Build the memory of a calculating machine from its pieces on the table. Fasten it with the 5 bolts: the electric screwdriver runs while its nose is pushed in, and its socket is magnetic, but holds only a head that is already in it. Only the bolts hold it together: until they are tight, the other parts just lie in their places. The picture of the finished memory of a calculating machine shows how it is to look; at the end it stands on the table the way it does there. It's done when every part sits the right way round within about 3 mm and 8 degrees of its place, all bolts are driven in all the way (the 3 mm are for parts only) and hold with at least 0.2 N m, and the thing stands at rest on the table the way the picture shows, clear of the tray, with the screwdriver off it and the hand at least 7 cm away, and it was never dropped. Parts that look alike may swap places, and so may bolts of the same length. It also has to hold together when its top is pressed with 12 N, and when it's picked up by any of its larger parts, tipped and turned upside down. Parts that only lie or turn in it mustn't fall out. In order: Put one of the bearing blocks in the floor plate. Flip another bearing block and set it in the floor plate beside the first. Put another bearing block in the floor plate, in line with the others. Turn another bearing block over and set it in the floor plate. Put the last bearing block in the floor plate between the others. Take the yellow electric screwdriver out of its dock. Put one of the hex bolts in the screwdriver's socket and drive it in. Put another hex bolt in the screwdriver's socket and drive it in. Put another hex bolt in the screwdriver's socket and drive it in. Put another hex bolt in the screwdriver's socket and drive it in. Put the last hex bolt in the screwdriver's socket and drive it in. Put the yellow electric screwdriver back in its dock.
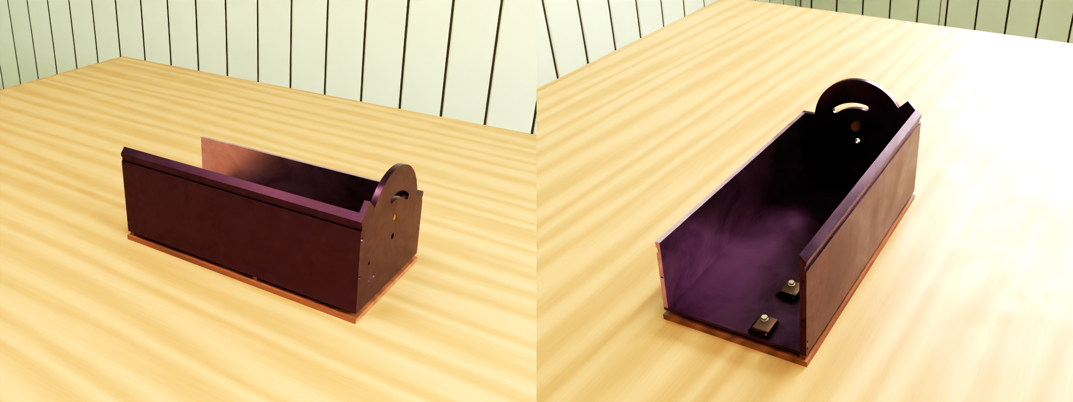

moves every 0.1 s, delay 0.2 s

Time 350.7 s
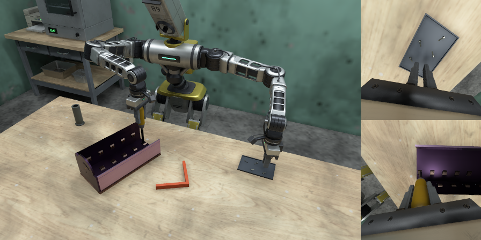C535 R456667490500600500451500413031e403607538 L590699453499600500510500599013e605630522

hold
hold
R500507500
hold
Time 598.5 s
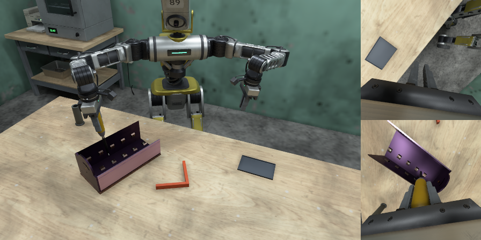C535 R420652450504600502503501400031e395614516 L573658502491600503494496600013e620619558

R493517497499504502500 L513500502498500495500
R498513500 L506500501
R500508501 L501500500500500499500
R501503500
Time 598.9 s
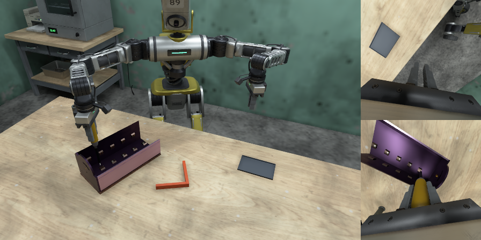C535 R416660448500600500495500400031e394617516 L580658503499600500494500600013e621618561

hold
hold
hold
hold
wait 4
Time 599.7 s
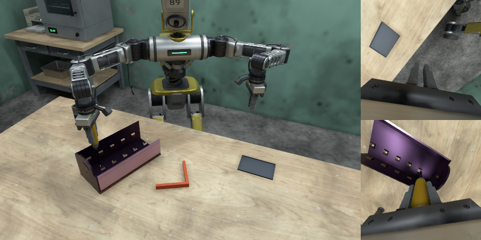C535 R416661448500600500495500400031e394617516 L580658503500600500494500600013e621618561

hold
hold
hold
hold
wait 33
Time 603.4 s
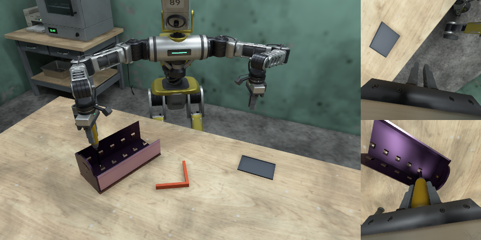C535 R416661448500600500495500400031e394617516 L580658503500600500494500600013e621618561

R500501500
R500502500
R500502501
R500502501
R501502501
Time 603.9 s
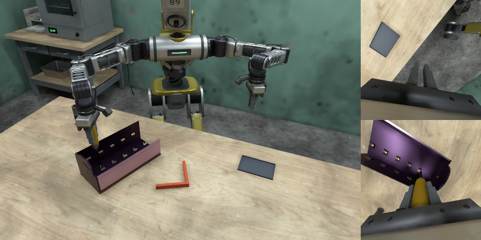C535 R416662449500600500495500400031e394617516 L580658503500600500494500600013e621618561

R500502500
R500502500
R500502500
R500502500
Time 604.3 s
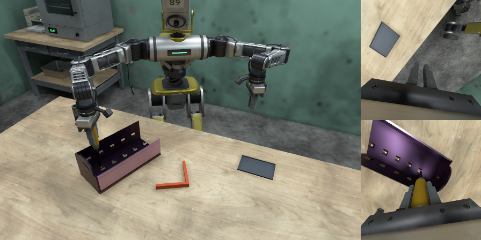C535 R416663449500600500495500400031e394618517 L580658503500600500494500600013e621618561

R500501500
R500501500
hold
R501501500
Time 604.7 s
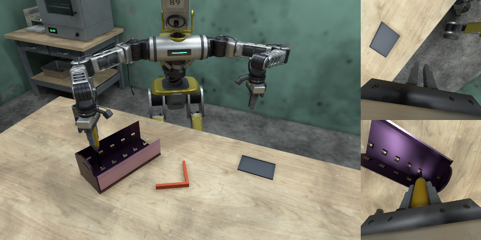C535 R416664449500600500495500400031e394618517 L580658503500600500494500600013e621618561

R501501501
R500501501
R499500501
R499501500
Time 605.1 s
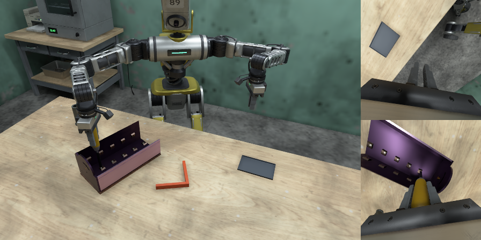C535 R417665449500600500495500400031e394619517 L580658503500600500494500600013e621618561

hold
R500501499
R501500499
R501501500
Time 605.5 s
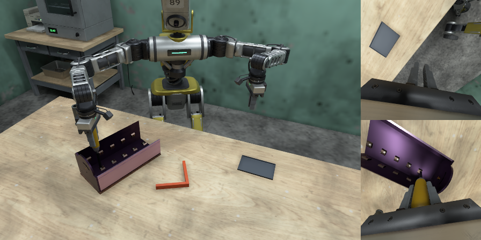C535 R416665449500600500495500400031e394619517 L580658503500600500494500600013e621618561

R501501501
R501501501500500500500
R500501501
R499501501
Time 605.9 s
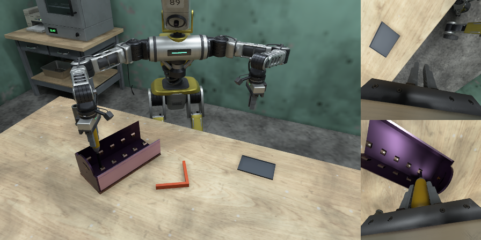C535 R417665449500600500495500400031e394619517 L580658503500600500494500600013e621618561

R498501500
R499500499
hold
R501501500
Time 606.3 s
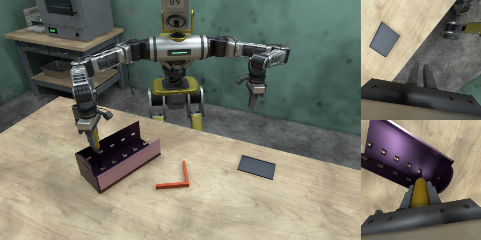C535 R416665449501600500495500400031e394619517 L580658503500600500494500600013e621618561

hold
R501500501
hold
R499500501
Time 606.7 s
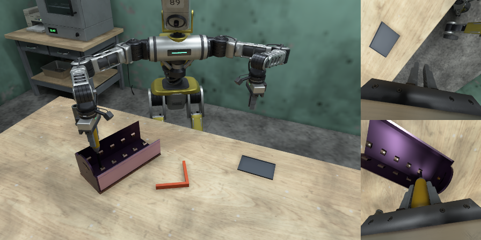C535 R417665449500600500495500400031e394619517 L580658503500600500494500600013e621618561

hold
R499500500
hold
R500501500
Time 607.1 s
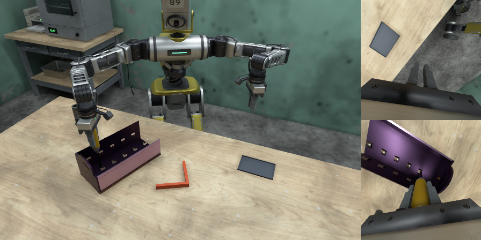C535 R416665449500600500495500400031e393619517 L580658503500600500494500600013e621618561

hold
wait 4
Re503514498
Le500500501
Re502506499
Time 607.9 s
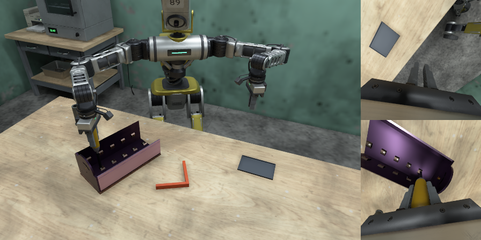C535 R416665449500600500495500400031e394621517 L580659503500600500494500600013e621619561

R500500500
hold
hold
hold
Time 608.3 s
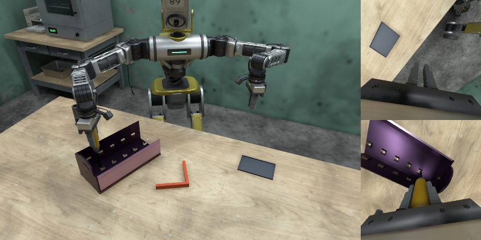C535 R416665449500600500495500400031e394622516 L580658503500600500494500600013e621618561

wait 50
R500503500
R500504500
R500505500 L500500500
R500505500
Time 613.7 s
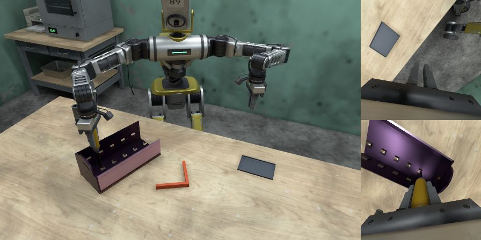C535 R416666449500600500495500400031e394622516 L580658503500600500494500600013e621618561

R500505500
R500506500
hold
R501506500
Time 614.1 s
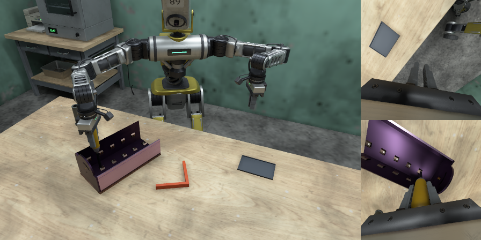C535 R416666449500600500495500400031e394623516 L580658504500600500494500600013e621618561

R501506499
hold
R500507499
hold
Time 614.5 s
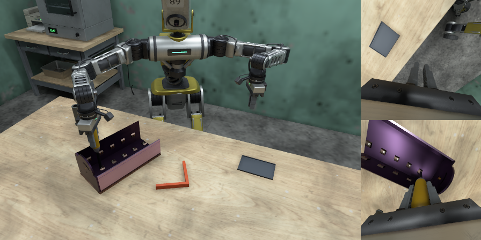C535 R416666449500600500495500400031e394623516 L580658504500600500494500600013e621618561

hold
hold
hold
hold
